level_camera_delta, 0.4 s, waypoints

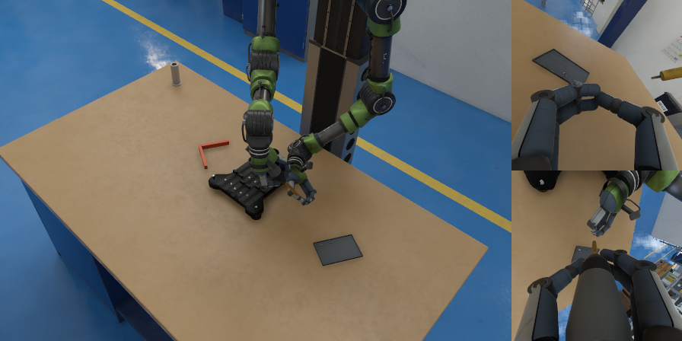R 98 1050 1010, 52 83 20, 59 -52 62, 19, tips 0 -22 144, 12 13 146, -12 14 147. L 194 1218 1044, 28 29 -92, -79 -48 -39, 0, tips 0 5 129, 12 -4 130, -12 -4 131. Base. Camera 1330, 1 71 70, 100 -2 0

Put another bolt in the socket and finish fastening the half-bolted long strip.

R444514559493494500485t500523490i500483492m500479491 L510534533533495522506t500507500i500493500m500493500 B500500500
